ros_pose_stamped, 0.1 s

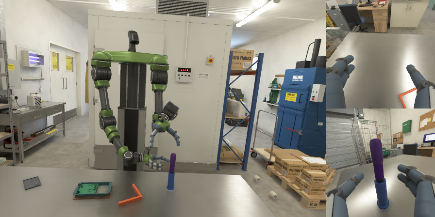R 451 279 913, 50 87 0, 87 -50 -2, 75, tips 0 -47 145, 12 46 146, -12 46 147. L 633 266 1113, 78 16 -60, 9 -99 -14, 118, tips 0 68 145, 12 -67 146, -12 -67 147. Base. Camera 1471 210 1433, -98 4 -17, 3 100 6
right_pose: {position: {x: 0.4511, y: 0.2794, z: 0.9129}, orientation: {x: -0.616, y: -0.347, z: -0.609, w: 0.360}}
right_gripper: {position: 0.0753}
right_thumb: {thumb_x: 0.0000, thumb_y: -0.0469, thumb_z: 0.1454}
right_index: {index_x: 0.0115, index_y: 0.0455, index_z: 0.1463}
right_middle: {middle_x: -0.0115, middle_y: 0.0455, middle_z: 0.1468}
left_pose: {position: {x: 0.6330, y: 0.2659, z: 1.1131}, orientation: {x: -0.895, y: -0.012, z: -0.438, w: 0.082}}
left_gripper: {position: 0.1180}
left_thumb: {thumb_x: 0.0000, thumb_y: 0.0681, thumb_z: 0.1454}
left_index: {index_x: 0.0115, index_y: -0.0671, index_z: 0.1462}
left_middle: {middle_x: -0.0115, middle_y: -0.0669, middle_z: 0.1468}
base: {forward: 0.0000, left: 0.0000, turn_left: 0.000}

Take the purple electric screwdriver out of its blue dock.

right_pose: {position: {x: 0.4593, y: 0.2595, z: 0.9258}, orientation: {x: -0.612, y: -0.362, z: -0.619, w: 0.333}}
right_gripper: {position: 0.0758}
right_thumb: {thumb_x: 0.0000, thumb_y: -0.0472, thumb_z: 0.1454}
right_index: {index_x: 0.0115, index_y: 0.0455, index_z: 0.1462}
right_middle: {middle_x: -0.0115, middle_y: 0.0459, middle_z: 0.1468}
left_pose: {position: {x: 0.6329, y: 0.2658, z: 1.1132}, orientation: {x: -0.895, y: -0.011, z: -0.438, w: 0.082}}
left_gripper: {position: 0.1179}
left_thumb: {thumb_x: 0.0000, thumb_y: 0.0679, thumb_z: 0.1454}
left_index: {index_x: 0.0115, index_y: -0.0664, index_z: 0.1463}
left_middle: {middle_x: -0.0115, middle_y: -0.0662, middle_z: 0.1465}
